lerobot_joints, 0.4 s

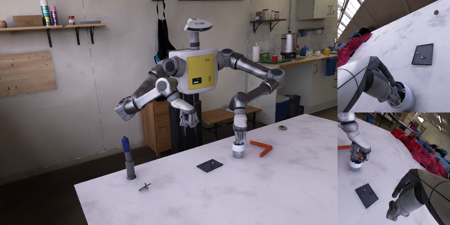R joints 14 58 0 129 66 -83 10, 540 -371 983, 0 0 -100, 87 50 0, 1, tips 18 38 122, 19 64 123, 7 47 80, -11 43 72. L joints 70 28 -91 106 31 -58 75, 579 -96 843, 0 0 -100, -80 60 0, 0, tips 18 -42 122, 19 -60 124, 7 -48 68, -11 -47 60. Torso joints 726. Base. Camera 1555 -982 1427, -85 43 -29, 47 88 -7
{"right_j1.pos": 13.5, "right_j2.pos": 58.0, "right_j3.pos": 0.2, "right_j4.pos": 128.9, "right_j5.pos": 65.7, "right_j6.pos": -83.1, "right_j7.pos": 10.3, "right_grip.pos": 1, "right_thumb_x.pos": 17.6, "right_thumb_y.pos": 37.8, "right_thumb_z.pos": 122.1, "right_index_x.pos": 18.7, "right_index_y.pos": 63.7, "right_index_z.pos": 123.3, "right_middle_x.pos": 7.0, "right_middle_y.pos": 46.8, "right_middle_z.pos": 80.2, "right_ring_x.pos": -11.0, "right_ring_y.pos": 43.3, "right_ring_z.pos": 71.5, "left_j1.pos": 70.0, "left_j2.pos": 28.4, "left_j3.pos": -91.2, "left_j4.pos": 106.4, "left_j5.pos": 30.6, "left_j6.pos": -58.0, "left_j7.pos": 74.7, "left_grip.pos": 0, "left_thumb_x.pos": 18.3, "left_thumb_y.pos": -42.1, "left_thumb_z.pos": 122.2, "left_index_x.pos": 19.0, "left_index_y.pos": -60.4, "left_index_z.pos": 123.7, "left_middle_x.pos": 7.2, "left_middle_y.pos": -48.2, "left_middle_z.pos": 68.2, "left_ring_x.pos": -10.9, "left_ring_y.pos": -46.8, "left_ring_z.pos": 60.4, "t1.pos": 726.2, "forward.pos": 0.0, "left.pos": 0.0, "turn_left.pos": 0.0}

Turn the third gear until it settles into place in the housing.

{"right_j1.pos": 13.4, "right_j2.pos": 57.9, "right_j3.pos": 0.1, "right_j4.pos": 128.9, "right_j5.pos": 65.5, "right_j6.pos": -83.0, "right_j7.pos": 10.2, "right_grip.pos": 1, "right_thumb_x.pos": 17.7, "right_thumb_y.pos": 37.7, "right_thumb_z.pos": 122.1, "right_index_x.pos": 18.6, "right_index_y.pos": 63.5, "right_index_z.pos": 123.3, "right_middle_x.pos": 7.0, "right_middle_y.pos": 46.9, "right_middle_z.pos": 79.9, "right_ring_x.pos": -11.0, "right_ring_y.pos": 43.3, "right_ring_z.pos": 71.6, "left_j1.pos": 67.8, "left_j2.pos": 24.0, "left_j3.pos": -89.2, "left_j4.pos": 106.1, "left_j5.pos": 27.8, "left_j6.pos": -73.7, "left_j7.pos": 89.3, "left_grip.pos": 0, "left_thumb_x.pos": 18.7, "left_thumb_y.pos": -49.3, "left_thumb_z.pos": 119.1, "left_index_x.pos": 20.1, "left_index_y.pos": -52.9, "left_index_z.pos": 119.9, "left_middle_x.pos": 7.1, "left_middle_y.pos": -48.5, "left_middle_z.pos": 68.9, "left_ring_x.pos": -10.8, "left_ring_y.pos": -46.6, "left_ring_z.pos": 60.8, "t1.pos": 727.9, "forward.pos": 0.1, "left.pos": 0.2, "turn_left.pos": 0.0}
